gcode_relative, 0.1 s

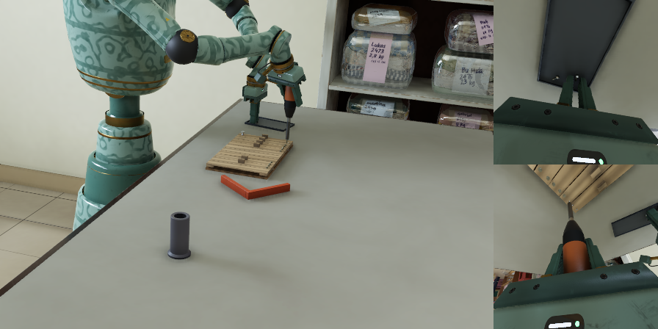R 552 10 157, 22 40 -89, -87 49 0, 37. L 380 233 15, 0 0 -100, -10 -99 0, 11. Base. Camera 902 -1881 643, -23 91 -34, 96 27 6

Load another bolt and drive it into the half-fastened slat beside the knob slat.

T1 G91 G1 X0.0 Y0.0 Z0.0 A0.0 B0.0 C0.0 S0.2
T2 G91 G1 X-0.5 Y0.8 Z-0.6 A0.0 B0.0 C0.0 S8.3
